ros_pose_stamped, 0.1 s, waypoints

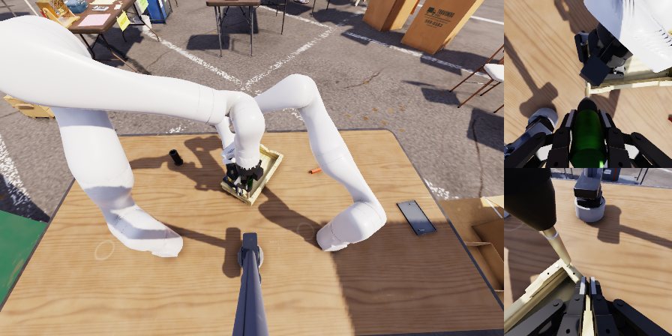R 268 43 841, -69 -13 -72, -18 98 0, 5. L 232 1 982, -1 0 -100, 76 -65 -1, 34. Camera -90 -2 1573, 54 -2 -84, -3 -100 0
right_pose: {position: {x: 0.2683, y: 0.0433, z: 0.8408}, orientation: {x: 0.085, y: -0.923, z: 0.035, w: 0.375}}
right_gripper: {position: 0.0047}
left_pose: {position: {x: 0.2320, y: 0.0011, z: 0.9818}, orientation: {x: -0.908, y: -0.418, z: 0.003, w: 0.003}}
left_gripper: {position: 0.0342}

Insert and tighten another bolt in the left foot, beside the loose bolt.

right_pose: {position: {x: 0.2683, y: 0.0432, z: 0.8379}, orientation: {x: 0.082, y: -0.925, z: 0.033, w: 0.369}}
right_gripper: {position: 0.0073}
left_pose: {position: {x: 0.2326, y: 0.0003, z: 0.9832}, orientation: {x: -0.908, y: -0.419, z: 0.003, w: 0.003}}
left_gripper: {position: 0.0000}
